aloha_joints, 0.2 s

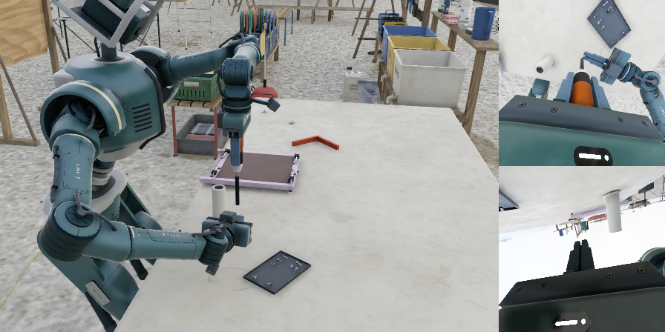R joints 48 65 -81 106 -19 39 -110, 388 -122 99, 9 97 -23, -100 10 0, 2. L joints 107 -4 -89 82 -73 92 87, 382 -108 265, 0 1 -100, 1 -100 -1, 30. Torso joints 352. Base. Camera 602 -1196 738, -16 90 -41, 98 17 1
[1.867, -0.063, -1.559, 1.437, -1.271, 1.608, 1.516, 0.28, 0.837, 1.141, -1.413, 1.853, -0.331, 0.682, -1.916, 0.02, 0.352, 0.000, 0.000, 0.000]

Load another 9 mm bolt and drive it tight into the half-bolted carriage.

[1.852, -0.065, -1.572, 1.436, -1.288, 1.590, 1.512, 0.00, 0.836, 1.141, -1.412, 1.853, -0.331, 0.683, -1.917, 0.00, 0.353, 0.000, 0.000, 0.000]
